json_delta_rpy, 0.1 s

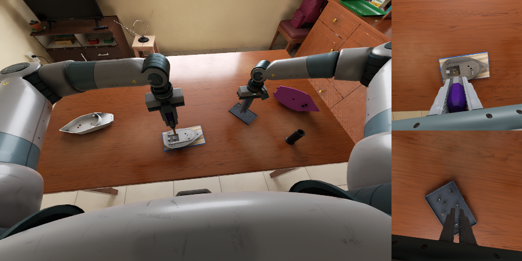R 607 -329 42, -1 2 -100, -2 100 2, 10. L 476 66 173, 0 -1 -100, 13 -99 1, 29. Base. Camera 124 -7 688, 50 -5 -86, -9 -100 0

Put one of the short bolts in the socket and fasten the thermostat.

{"right": {"position": {"x": 0.6, "y": 0.0, "z": -2.1}, "grip": 0.08}, "left": {"position": {"x": -0.3, "y": -0.3, "z": 0.1}, "grip": 0.15}}
